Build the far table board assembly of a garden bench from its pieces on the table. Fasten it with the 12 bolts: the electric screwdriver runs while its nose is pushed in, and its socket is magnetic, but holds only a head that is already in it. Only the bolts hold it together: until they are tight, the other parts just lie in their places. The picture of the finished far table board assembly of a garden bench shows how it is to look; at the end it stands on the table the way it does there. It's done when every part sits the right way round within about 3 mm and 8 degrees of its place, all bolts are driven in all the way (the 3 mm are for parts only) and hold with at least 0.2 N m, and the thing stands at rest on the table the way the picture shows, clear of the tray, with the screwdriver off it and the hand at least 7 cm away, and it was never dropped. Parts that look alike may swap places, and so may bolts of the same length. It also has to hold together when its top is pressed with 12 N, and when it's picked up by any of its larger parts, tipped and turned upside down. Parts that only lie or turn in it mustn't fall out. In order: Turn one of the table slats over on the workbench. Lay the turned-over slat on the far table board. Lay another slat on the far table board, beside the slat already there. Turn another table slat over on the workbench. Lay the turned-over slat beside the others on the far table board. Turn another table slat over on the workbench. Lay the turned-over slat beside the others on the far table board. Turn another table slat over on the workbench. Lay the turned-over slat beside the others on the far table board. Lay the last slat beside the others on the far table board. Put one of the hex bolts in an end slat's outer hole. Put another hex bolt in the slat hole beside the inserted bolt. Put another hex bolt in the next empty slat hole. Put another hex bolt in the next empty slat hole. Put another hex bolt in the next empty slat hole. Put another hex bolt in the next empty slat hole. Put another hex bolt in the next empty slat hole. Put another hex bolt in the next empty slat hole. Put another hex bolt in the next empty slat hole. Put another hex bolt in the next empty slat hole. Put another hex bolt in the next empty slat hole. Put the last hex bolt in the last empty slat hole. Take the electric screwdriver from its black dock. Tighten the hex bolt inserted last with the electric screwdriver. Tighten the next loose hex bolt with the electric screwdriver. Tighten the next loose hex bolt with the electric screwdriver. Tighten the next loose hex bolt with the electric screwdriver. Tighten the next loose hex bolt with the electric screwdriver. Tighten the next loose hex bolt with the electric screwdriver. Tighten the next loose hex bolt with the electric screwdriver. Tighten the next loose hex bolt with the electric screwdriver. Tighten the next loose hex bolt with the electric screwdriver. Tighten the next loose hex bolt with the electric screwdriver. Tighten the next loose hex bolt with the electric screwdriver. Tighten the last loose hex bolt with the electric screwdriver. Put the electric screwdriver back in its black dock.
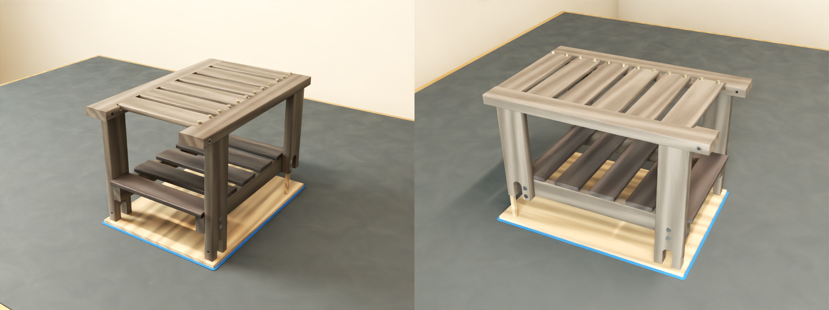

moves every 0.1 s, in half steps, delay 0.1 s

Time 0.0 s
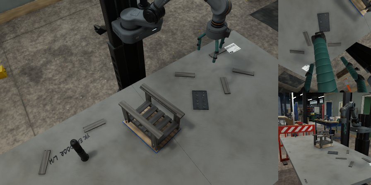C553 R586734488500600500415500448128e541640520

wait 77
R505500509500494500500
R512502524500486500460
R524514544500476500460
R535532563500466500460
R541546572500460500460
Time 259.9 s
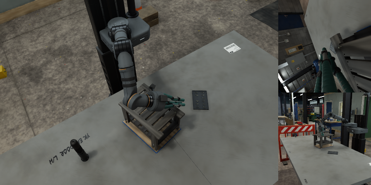C553 R540754420580555524478563426013e474671447

R542518547444456517500
R542524547447454517500
R542530547449452516500
R542534547451450518500
R542540547454448520500
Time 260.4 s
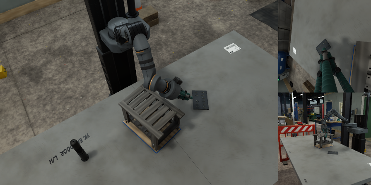C553 R551760433561577519510516402013e490662459

R541546549457446520500
R539552548458444521500
R537558547463444522500
R540560546467442523500
R543564546469440524500
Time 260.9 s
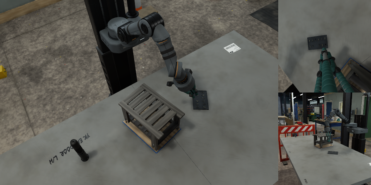C553 R562774446537592512558487420013e511664469

R543564546472438524500
R541566549476436524500
R537566547479438527500
R536566545482440527500
R529558535487452520500
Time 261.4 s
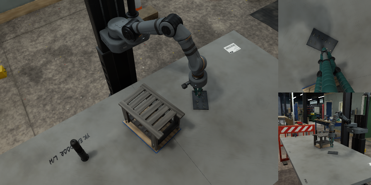C553 R573792458510599504595492470013e534678481

R519546525492468514500
R507528511497484508500
hold
R500502500
hold
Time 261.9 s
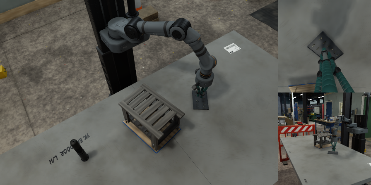C553 R576800463500600500600500491013e540686484

hold
hold
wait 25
R498500499
R490506490499500507500
R479512478500500513500
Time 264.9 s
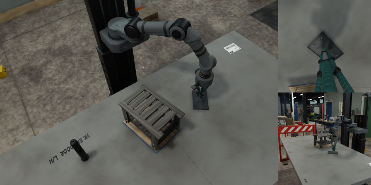C553 R575801462498600500600502491013e540687484

R477518477502500514500
R480522480501502511500
R486520489501502508500
R494516495
R500514500
